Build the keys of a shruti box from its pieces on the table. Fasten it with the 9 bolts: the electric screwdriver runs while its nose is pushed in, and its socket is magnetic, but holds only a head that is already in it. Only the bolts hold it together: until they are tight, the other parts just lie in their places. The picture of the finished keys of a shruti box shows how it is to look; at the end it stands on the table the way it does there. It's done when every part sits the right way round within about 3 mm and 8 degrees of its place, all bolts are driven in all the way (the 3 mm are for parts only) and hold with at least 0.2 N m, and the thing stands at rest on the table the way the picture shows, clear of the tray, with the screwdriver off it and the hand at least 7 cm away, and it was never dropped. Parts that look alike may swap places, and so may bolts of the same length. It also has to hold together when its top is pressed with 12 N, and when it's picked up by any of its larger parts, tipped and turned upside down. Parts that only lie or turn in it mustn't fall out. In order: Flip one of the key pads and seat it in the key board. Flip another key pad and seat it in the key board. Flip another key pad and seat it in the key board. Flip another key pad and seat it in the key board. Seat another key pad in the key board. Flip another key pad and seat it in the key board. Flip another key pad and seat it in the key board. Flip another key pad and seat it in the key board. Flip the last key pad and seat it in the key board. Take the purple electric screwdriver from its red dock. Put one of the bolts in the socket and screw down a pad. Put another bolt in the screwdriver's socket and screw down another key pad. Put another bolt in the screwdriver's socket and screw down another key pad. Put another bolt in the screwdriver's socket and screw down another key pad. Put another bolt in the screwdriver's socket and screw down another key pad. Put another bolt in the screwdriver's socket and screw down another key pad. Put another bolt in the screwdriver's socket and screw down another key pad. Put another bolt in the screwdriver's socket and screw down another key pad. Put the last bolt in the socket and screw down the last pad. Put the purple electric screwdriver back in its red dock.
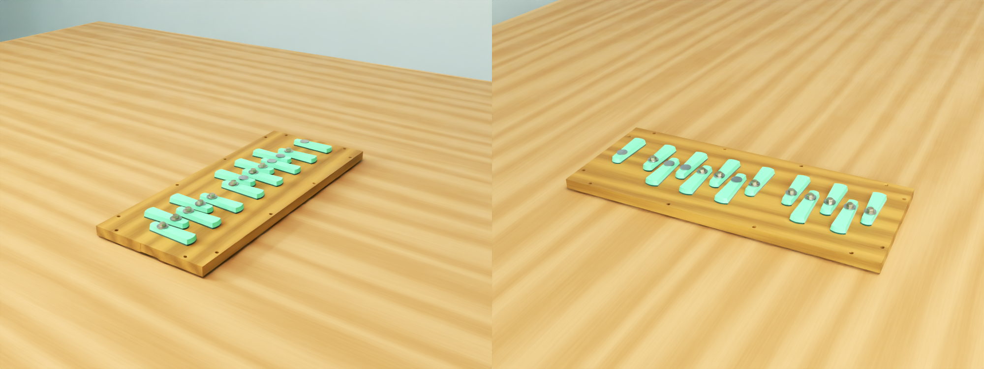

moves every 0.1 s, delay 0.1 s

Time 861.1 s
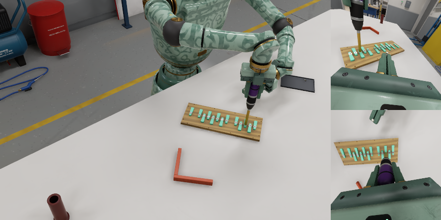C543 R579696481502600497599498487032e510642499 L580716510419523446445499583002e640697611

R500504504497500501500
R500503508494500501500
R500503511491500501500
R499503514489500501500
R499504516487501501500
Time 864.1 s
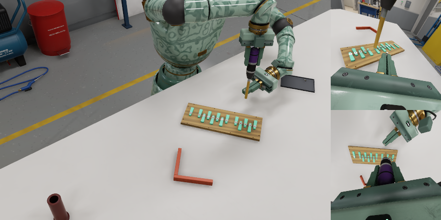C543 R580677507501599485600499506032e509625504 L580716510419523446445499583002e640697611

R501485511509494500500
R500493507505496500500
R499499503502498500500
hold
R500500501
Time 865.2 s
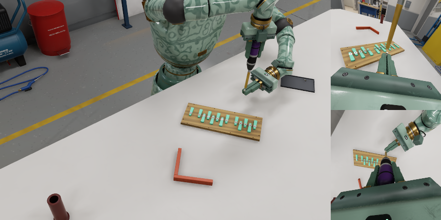C543 R580673510502600498599499514032e509624505 L580716510419523446445499583002e640697611

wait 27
R500500501
R500503501
R500506502
R499505502 L500499501
R499503501
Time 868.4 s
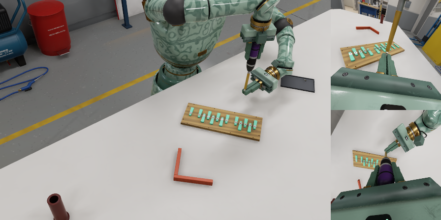C543 R580675511502600498599499514032e510625505 L580716510419523446445499583002e640697611

R499502501
R500501501
hold
R499500501
R499500501500497500500
R499499500500490500500 L499498500499500500500
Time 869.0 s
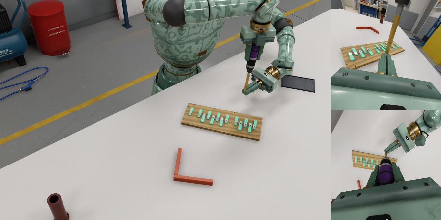C543 R580676511502600498599499514032e509626504 L580717510419523446445499583002e640697611

R500499500500485500500
R500499501500484500500
R500500501500484500500e502510497
R500500501500483500500
hold
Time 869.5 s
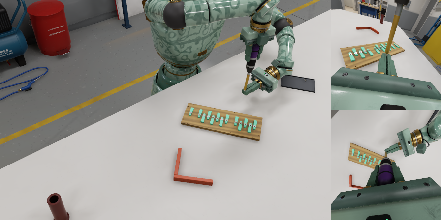C543 R580676510502600498592499540032e510630503 L580716510419523446445500583002e640697611

R500499501500501500500
R499500501500506500500
hold
R499501500500502500500
hold
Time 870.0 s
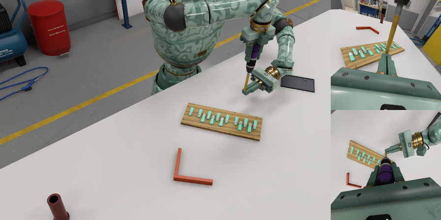C543 R580676510502600499591498541032e510630503 L580717510419523446445500583002e640697611

L500498501
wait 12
R499500501
hold
R499498501
R499495501
R499493501
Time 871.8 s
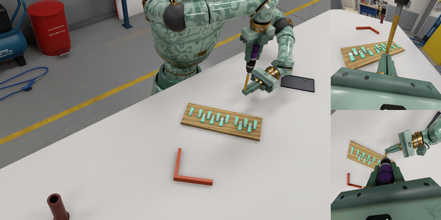C543 R580676510502600499592498540032e510629503 L580716510419523446445500583002e640697611

R500491500500503500500
R500491500500507499500
R499493499499514499500
R498495499499520500500
R499497500499519500500
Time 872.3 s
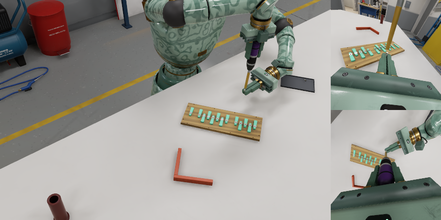C543 R580673510502600497598499522032e509625504 L580716510419523446445500583002e640697611

R500498500499514500500
R500498500500508500500
hold
hold
hold
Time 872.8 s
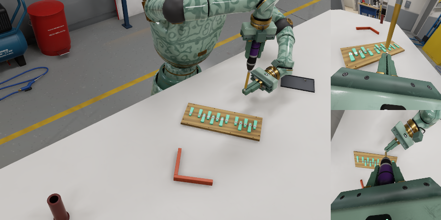C543 R580673510502600497600499508032e509624505 L580716510419523446445500583002e640697611

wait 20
R499499501
R499500502
R499502503
R500504503
R500505503
R500504502
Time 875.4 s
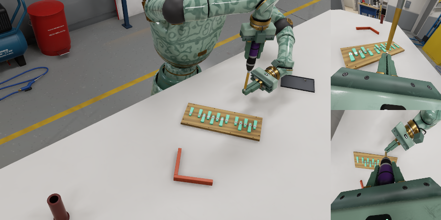C543 R580675511502600497600499508032e509625505 L580716510419523446445500583002e640697611

R499502502
R499501501
hold
hold
R500499501500497500500
